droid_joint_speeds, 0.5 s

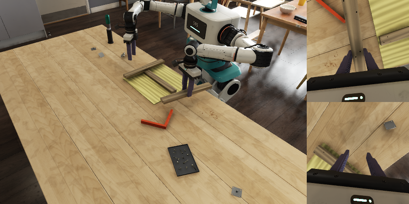R joints 99 36 -92 90 -84 92 -84, 505 -180 83, 1 0 -100, -67 -74 -1, 62. L joints 122 68 -118 122 -79 86 53, 373 304 73, 1 1 -100, 3 -100 -1, 40. Torso joints 222. Base. Camera 950 1107 839, -32 -69 -65, -90 43 -1

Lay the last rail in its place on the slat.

[0.00, 0.00, 0.00, 0.00, 0.00, 0.00, 0.00, 0.51, -0.07, -0.39, 0.00, -0.04, 0.06, -0.20, 0.63, 1.00, 0.001, 0.000, 0.000, 0.000]
